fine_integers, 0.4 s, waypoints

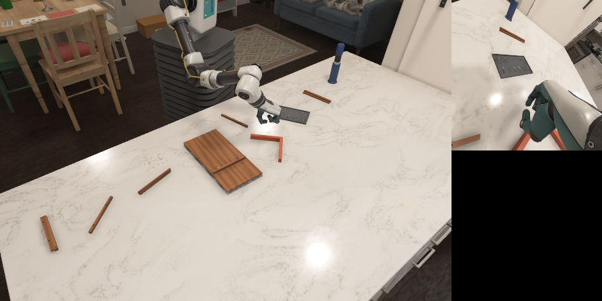R 590 -300 44, 0 0 -100, 65 76 0, 0, tips 17 36 106, 18 58 108, 7 43 74, -10 40 66, -21 39 60. Base. Camera 1031 -1254 832, -42 61 -67, 83 56 -1
58951,-29960,4366,10913,29455,43,26,1738,3550,10607,1836,5837,10808,670,4314,7369,-959,4011,6583,-2132,3898,5975,0,0,0

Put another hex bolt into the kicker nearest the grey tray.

59019,-29664,4442,10900,29449,-4,0,1715,3506,10682,1826,5857,10817,667,4320,7343,-963,4041,6585,-2134,3910,5983,3574,8358,-916
